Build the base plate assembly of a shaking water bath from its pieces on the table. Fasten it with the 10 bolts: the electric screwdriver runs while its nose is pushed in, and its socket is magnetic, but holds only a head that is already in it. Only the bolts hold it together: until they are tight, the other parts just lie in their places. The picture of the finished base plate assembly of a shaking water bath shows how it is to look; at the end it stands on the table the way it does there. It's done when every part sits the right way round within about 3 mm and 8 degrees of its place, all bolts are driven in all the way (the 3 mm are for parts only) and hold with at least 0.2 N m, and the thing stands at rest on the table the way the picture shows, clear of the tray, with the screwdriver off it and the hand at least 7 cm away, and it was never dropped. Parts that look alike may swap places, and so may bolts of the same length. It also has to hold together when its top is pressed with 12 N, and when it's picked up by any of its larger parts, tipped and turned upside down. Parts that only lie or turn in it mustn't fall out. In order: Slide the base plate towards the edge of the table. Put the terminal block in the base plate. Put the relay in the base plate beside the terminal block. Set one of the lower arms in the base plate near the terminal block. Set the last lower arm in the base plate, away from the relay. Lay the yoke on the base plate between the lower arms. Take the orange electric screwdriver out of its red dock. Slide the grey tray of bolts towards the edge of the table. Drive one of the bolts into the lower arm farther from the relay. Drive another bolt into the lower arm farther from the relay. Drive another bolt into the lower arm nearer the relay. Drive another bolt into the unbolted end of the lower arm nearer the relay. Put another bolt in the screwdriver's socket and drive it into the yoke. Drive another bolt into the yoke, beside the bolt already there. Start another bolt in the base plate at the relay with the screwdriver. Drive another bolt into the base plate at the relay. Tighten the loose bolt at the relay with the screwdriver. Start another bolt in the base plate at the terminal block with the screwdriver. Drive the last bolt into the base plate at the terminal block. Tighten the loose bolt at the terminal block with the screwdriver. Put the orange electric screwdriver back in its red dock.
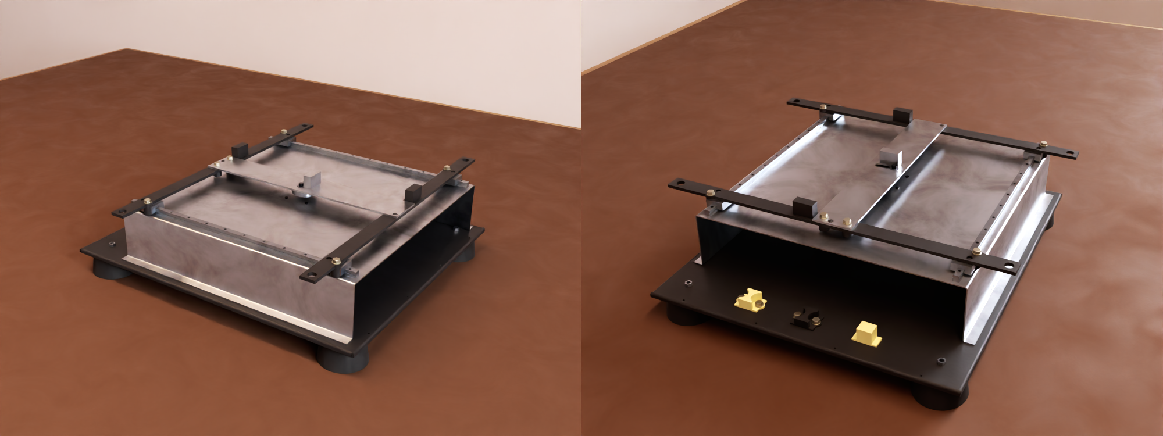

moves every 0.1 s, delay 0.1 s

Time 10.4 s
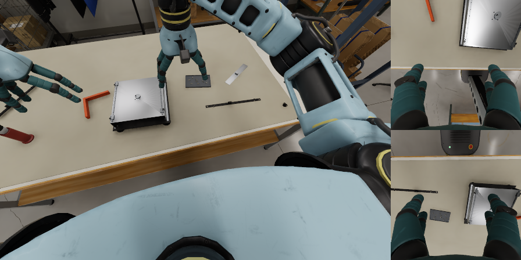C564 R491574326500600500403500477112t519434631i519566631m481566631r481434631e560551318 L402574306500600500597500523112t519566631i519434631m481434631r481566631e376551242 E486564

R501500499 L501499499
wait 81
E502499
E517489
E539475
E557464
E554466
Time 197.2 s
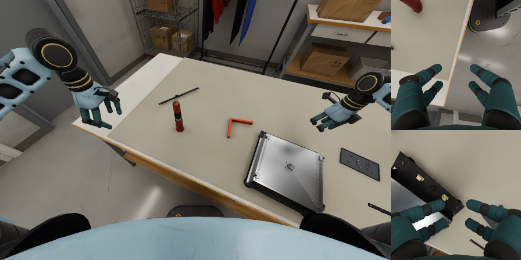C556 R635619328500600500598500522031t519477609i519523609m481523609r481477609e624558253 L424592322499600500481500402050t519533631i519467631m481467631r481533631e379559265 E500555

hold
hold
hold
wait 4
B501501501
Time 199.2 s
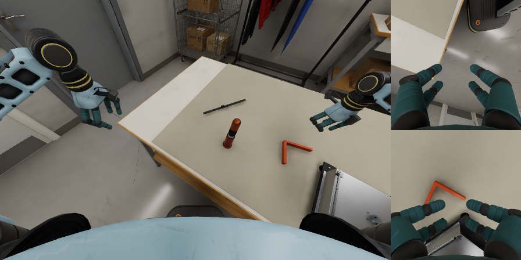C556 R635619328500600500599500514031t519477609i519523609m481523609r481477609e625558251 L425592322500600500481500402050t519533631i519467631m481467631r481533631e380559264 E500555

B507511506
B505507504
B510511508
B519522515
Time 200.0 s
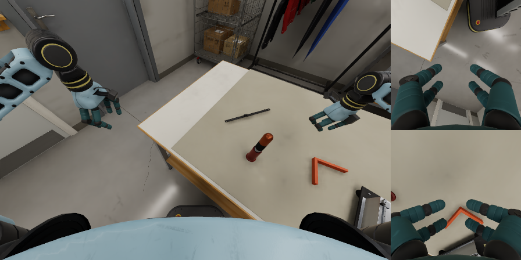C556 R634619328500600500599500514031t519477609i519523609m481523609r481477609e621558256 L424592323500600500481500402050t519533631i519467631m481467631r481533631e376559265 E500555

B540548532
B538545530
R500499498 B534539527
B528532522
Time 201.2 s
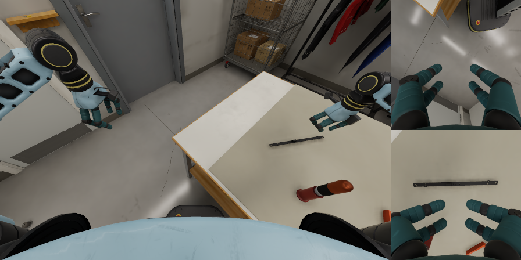C556 R634619328500600500599500514031t519477609i519523609m481523609r481477609e624558253 L424592323499600500481500402050t519533631i519467631m481467631r481533631e378559265 E500555

hold
hold
hold
hold
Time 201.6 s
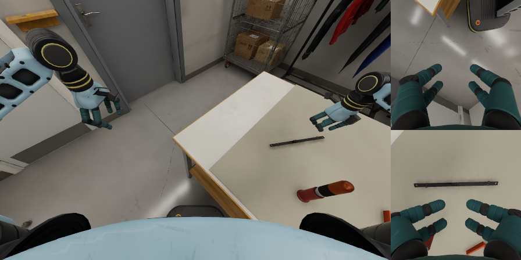C556 R635619328500600500599500514031t519477609i519523609m481523609r481477609e624558252 L424592322499600500481500402050t519533631i519467631m481467631r481533631e379559265 E500555

hold
hold
hold
hold
hold
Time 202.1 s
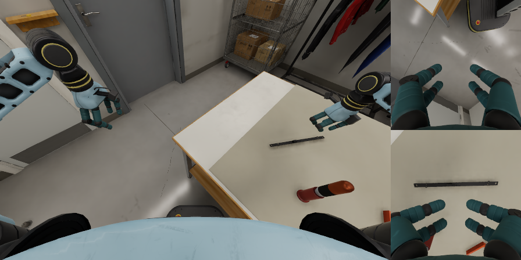C556 R635619328500600500599500514031t519477609i519523609m481523609r481477609e624558252 L424592322499600500481500402050t519533631i519467631m481467631r481533631e379559265 E500555

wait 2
R499501499
R499504499
R500509499
R500514500
R500520501
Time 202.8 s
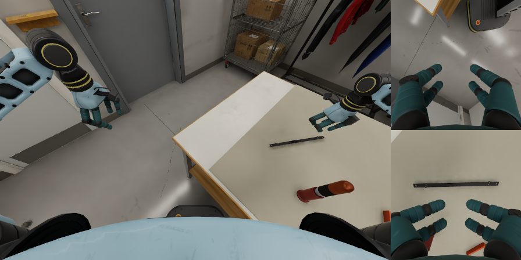C556 R635621328500600500599500514031t519477609i519523609m481523609r481477609e624558253 L424592322499600500481500402050t519533631i519467631m481467631r481533631e379559265 E500555

R500524501501499500500
R500523500
R499517500
R499511500
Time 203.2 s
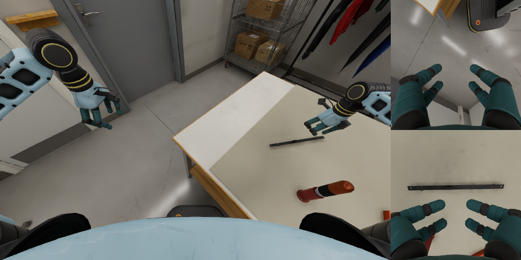C556 R635628329500600500599500515031t519477609i519523609m481523609r481477609e624560254 L424592322499600500481500402050t519533631i519467631m481467631r481533631e379559265 E500555

hold
hold
hold
hold
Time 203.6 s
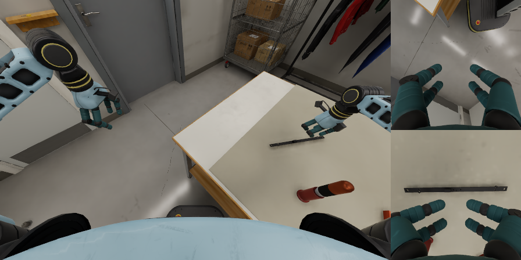C556 R635631329500600500599500515031t519477609i519523609m481523609r481477609e623561254 L424592322499600500481500402050t519533631i519467631m481467631r481533631e379559265 E500555

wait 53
R499502498
R497506497
R495514496
R493523496
R492530496
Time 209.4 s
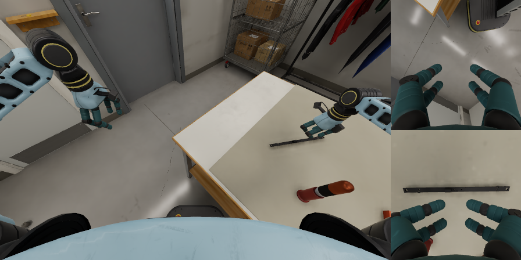C556 R634633328500600500599500515031t519477609i519523609m481523609r481477609e623561254 L424592322499600500481500402050t519533631i519467631m481467631r481533631e379559265 E500555

R490535495500499499500
R490536495
R491534495
R494529495
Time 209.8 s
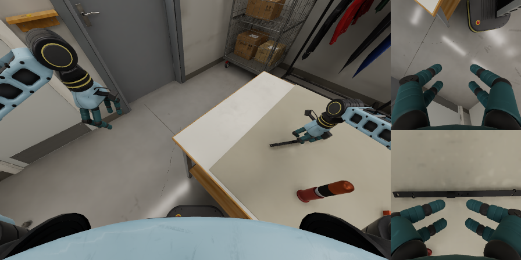C556 R631646327501600500599499516031t519477609i519523609m481523609r481477609e622565256 L424592322499600500481500402050t519533631i519467631m481467631r481533631e379559265 E500555

R496522496
R497515497
R499510498
hold
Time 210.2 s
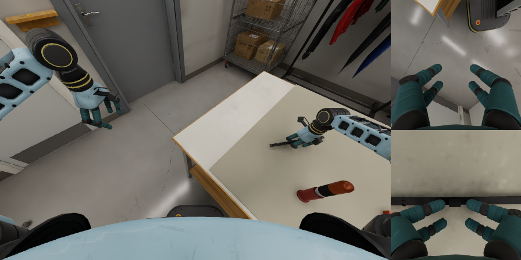C556 R629654326501600500599499516030t519477609i519523609m481523609r481477609e622567257 L424592322499600500481500402050t519533631i519467631m481467631r481533631e379559265 E500555

R500503499
hold
hold
Rt500505500i500497502m500495500r500505500
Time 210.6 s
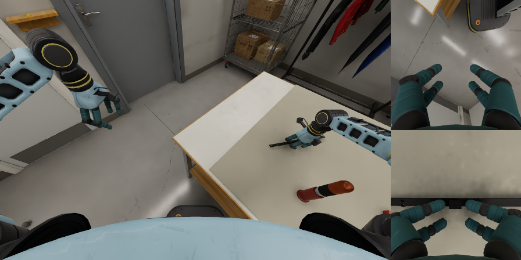C556 R630655326501600500599499516029t519477609i519522608m481523609r481477609e622567257 L425592323500600500481500402050t519533631i519467631m481467631r481533631e379559265 E500555

hold
Rt500505500i500496502m500495500r500505500
Rt500505500i500496501m500495500r500505500
Rt500505500i500496501m500495500r500505500
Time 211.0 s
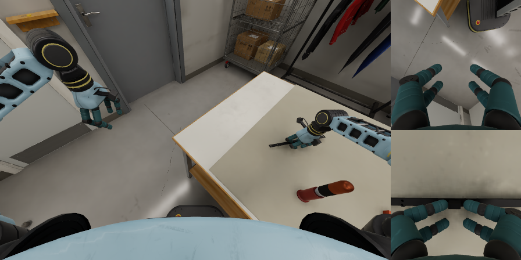C556 R630655326501600501599499516021t519481609i519519608m481519609r481481609e622567257 L424592323500600500481500402050t519533631i519467631m481467631r481533631e379559265 E500555

Rt500499500i500501501m500495500r500505500
Rt500498500m500495500r500505500
Rm500495500r500505500
Rm500495500r500505500
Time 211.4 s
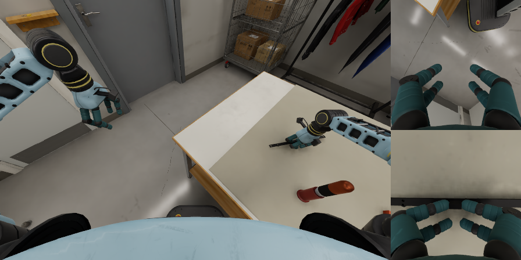C556 R630655326501600500599499516017t519483609i519516608m481513609r481487609e622567257 L425592323500600500481500402050t519533631i519467631m481467631r481533631e379559265 E500555

Rm500495500r500505500
Rm500495500r500505500
Rm500495500r500505500
Rt500503499i500496499m500496497r500505497
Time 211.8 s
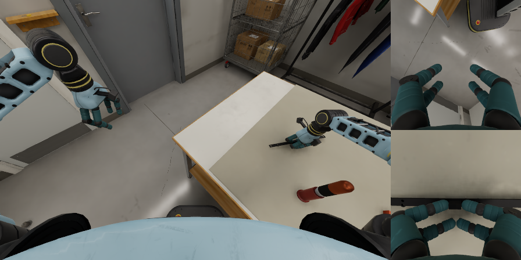C556 R630655326501600500599499516018t519482608i519516607m481508609r481492609e622567257 L424592323500600500481500402050t519533631i519467631m481467631r481533631e379559265 E500555

Rt500507496i500490495m500491492r500509492
Rt500510494i500486492m500488488r500512488
Ri500489493
Ri500489493
Rm500489491
R500499499r500511491
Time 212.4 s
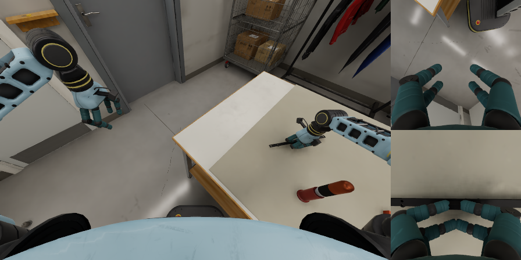C556 R629655326501600500599499516012t519485607i519513606m481505607r481495607e622567257 L424592322500600500481500402050t519533631i519467631m481467631r481533631e379559265 E500555

R499498499
hold
R499498499
hold
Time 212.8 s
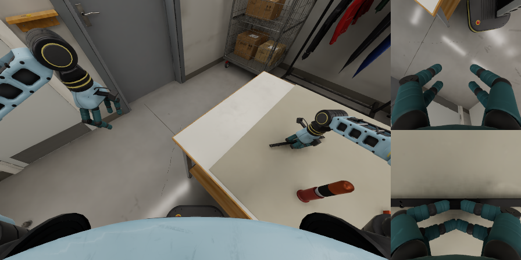C556 R629655326501600500599499516012t519485607i519513607m481505607r481495607e622567257 L424592322499600500481500402050t519533631i519467631m481467631r481533631e379559265 E500555

R500498499
R500497499
R500494499
R500487499
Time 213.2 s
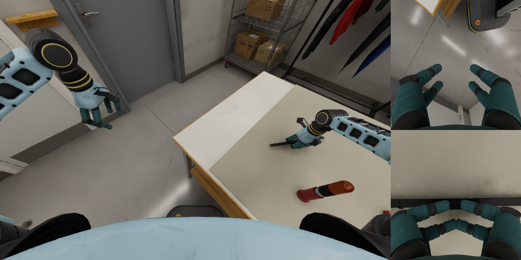C556 R629655326501600500599499516012t519485607i519513607m481505607r481495607e622567257 L424592322499600500481500402050t519533631i519467631m481467631r481533631e379559265 E500555

R501479499t500507496
R501469499i500488491
R500464499
R500467498
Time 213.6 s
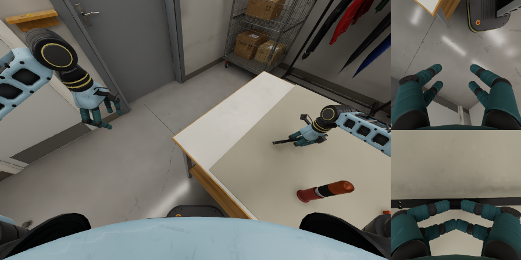C556 R630645326501600500599499516012t519485607i519513607m481505607r481495607e623564254 L424592322499600500481500402050t519533631i519467631m481467631r481533631e379559265 E500555

R499475498
R500486498
hold
hold
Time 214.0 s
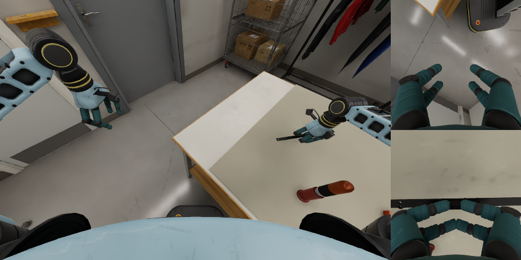C556 R630639326501600500599499516012t519485607i519513607m481505607r481495607e624562252 L424592322499600500481500402050t519533631i519467631m481467631r481533631e379559265 E500555

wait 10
Ri500488490
hold
Rt500507497
hold
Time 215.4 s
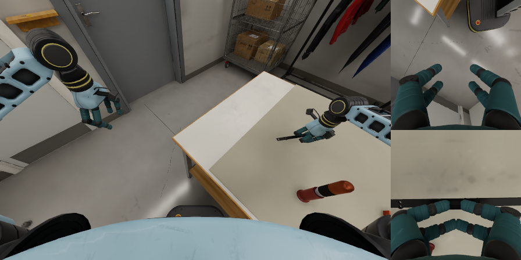C556 R630639326501600500599499516012t519485607i519513607m481505607r481495607e624562252 L424592322499600500481500402050t519533631i519467631m481467631r481533631e379559265 E500555

hold
Rt500507496
hold
hold
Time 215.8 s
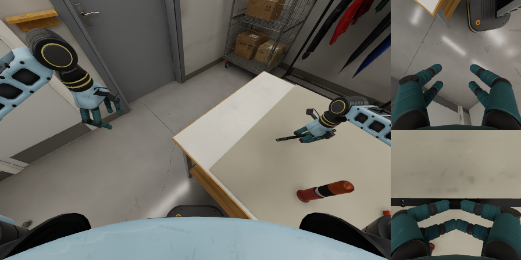C556 R630639326501600500599499516012t519485608i519513607m481505607r481495607e624562252 L424592322499600500481500402050t519533631i519467631m481467631r481533631e379559265 E500555

R499496499
R498492499
R498483499
R497472499500499500500
R497461500
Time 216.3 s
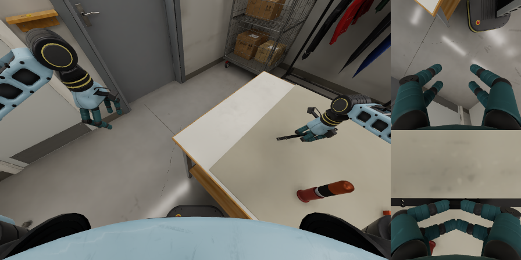C556 R629636326501600500599499516012t519485608i519513607m481505607r481495607e624562251 L424592322499600500481500402050t519533631i519467631m481467631r481533631e379559265 E500555

R498452501500498500500
R499446501
R499441500500498500500
R500439499500498500500
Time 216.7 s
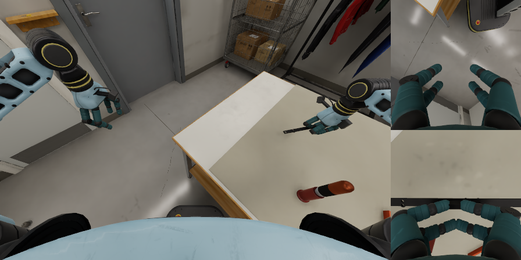C556 R629620326501600501598499518012t519485608i519513607m481505607r481495607e625559249 L424592322499600500481500402050t519533631i519467631m481467631r481533631e379559265 E500555

R501438498499497500500e499488504
R501443498499494500500 Le500500501
R500452500499488500500e498491509
R499465501499482500500i500488491 Le501503501
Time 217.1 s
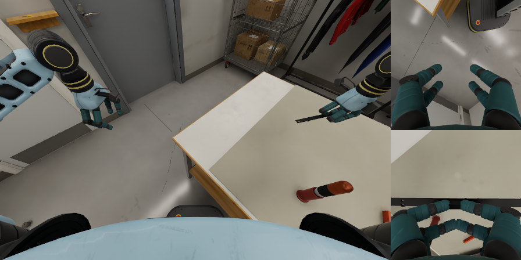C556 R629599326501600501597499523012t519485608i519513607m481505607r481495607e625555250 L424592323499600500481500402050t519533631i519467631m481467631r481533631e379558265 E500555

R498477503500475500500
R498489504500470500500
R497496504500465500500
R497498505500462500500
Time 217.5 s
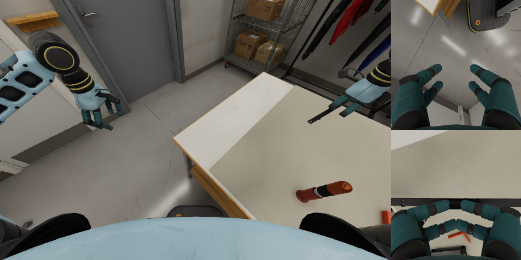C556 R629593327500600500586499551012t519485608i519513607m481505607r481495607e625555252 L424593322499600500481500402050t519533631i519467631m481467631r481533631e379560265 E500555

R496499504500460499500
R496498504500460499500
R496498504500460500500
R497498505500460500500
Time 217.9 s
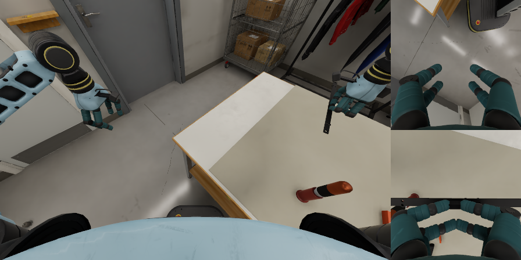C556 R628593329501600500553499585012t519485608i519513607m481505607r481495607e624555254 L424593322499600500481500402050t519533631i519467631m481467631r481533631e379560265 E500555

R497498504500460500500
R497499504501461500500e498497505
R496499504501462500500 Le500501501
R496499504501462500500e498497505
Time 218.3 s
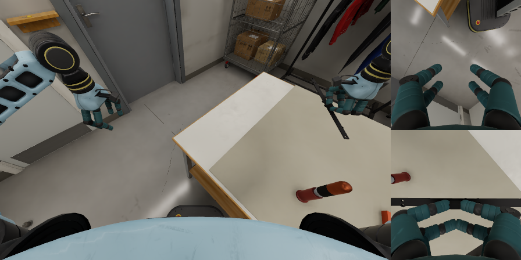C556 R627593331500600501507499600012t519485608i519513607m481505607r481495607e623556256 L424594322499600500481500402050t519533631i519467631m481467631r481533631e379560265 E500555

R497499504500462500500t500508495 Le501504502
R497498505500461500500e497495506
R497500505500460500500 Le501505502
R497499505501460500500e497496507
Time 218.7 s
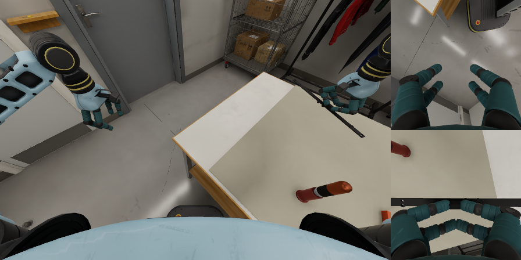C556 R626594333499600501456499590012t519485608i519513607m481505607r481495607e622556258 L424594322499600500481500402050t519533631i519467631m481467631r481533631e379560264 E500555

R497500505501460500500 Le501504502
R497499505501461500500e497496506
R497500504500462500500 Le501506503
R497498504500464500500e497495507
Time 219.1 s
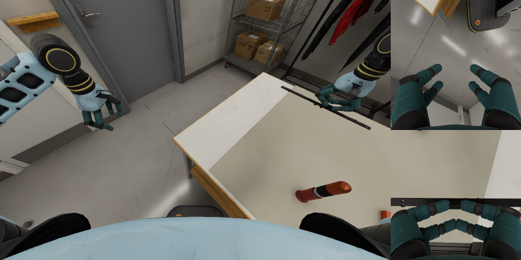C556 R626594335499600501423498564012t519485608i519513607m481505607r481495607e622557260 L424594322499600500481500402050t519533631i519467631m481467631r481533631e379560264 E500555

R497499504500468500500 Le501506503
R497497504500473500500e497494506
R498499502500480500500 Le501505502
R498497501500487500500e499495503
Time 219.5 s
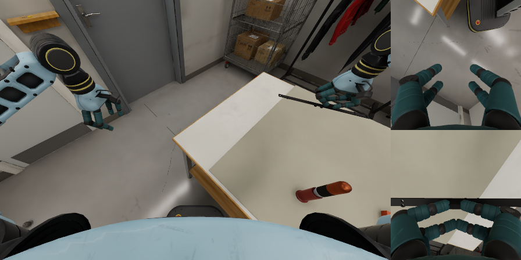C556 R625594337498600500405498531012t519485608i519513607m481505607r481495607e621557262 L424594322499600500481500402050t519533631i519467631m481467631r481533631e379560264 E500555

hold
hold
hold
hold
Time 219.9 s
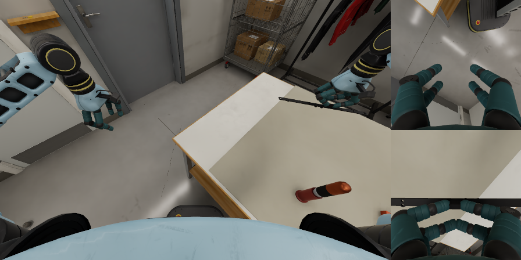C556 R625594337498600500403498523012t519485608i519513607m481505607r481495607e620555263 L424594322499600500481500402050t519533631i519467631m481467631r481533631e379560264 E500555

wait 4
B497496493
B490487479
B482477461
B474469446
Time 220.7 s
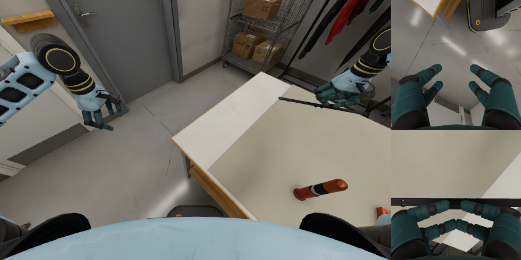C556 R625593337499600500403499523012t519485608i519513607m481505607r481495607e622555261 L425595322500600500481500402050t519533631i519467631m481467631r481533631e381560263 E500555

B469464436
B467462433
B468463434
B472467441
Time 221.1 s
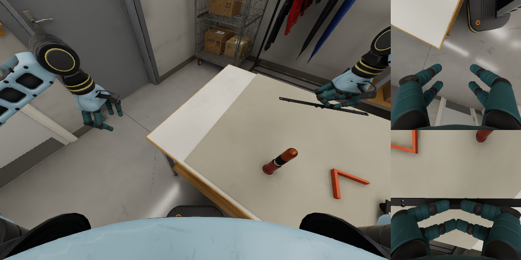C556 R624594337498600500403498523012t519485608i519513607m481505607r481495607e620555262 L424594322499600500481500402050t519533631i519467631m481467631r481533631e378560264 E500555

B478473452
B485482468
B493491485
B497492488
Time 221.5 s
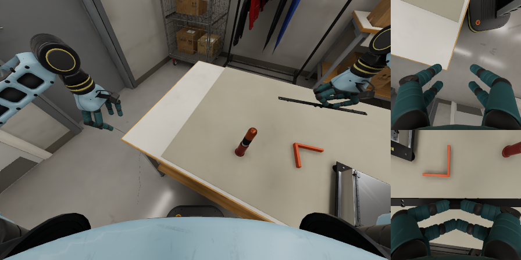C555 R624594338498600500403498523012t519485608i519513607m481505607r481495607e619555263 L424594323499600500481500402050t519533631i519467631m481467631r481533631e377560265 E500555

B495484477
B490472459
B486461445
B484454435
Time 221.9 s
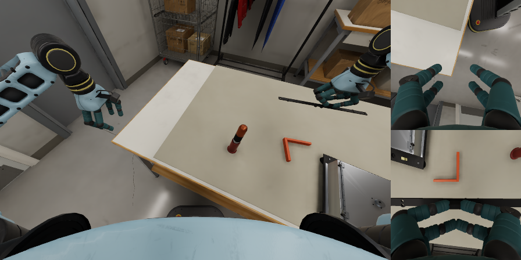C556 R626593336499600500403499523012t519485608i519513607m481505607r481495607e627555257 L426595322500600500481500402050t519533631i519467631m481467631r481533631e385560265 E500555

B483452432
B483455434
B484460441
B488468453
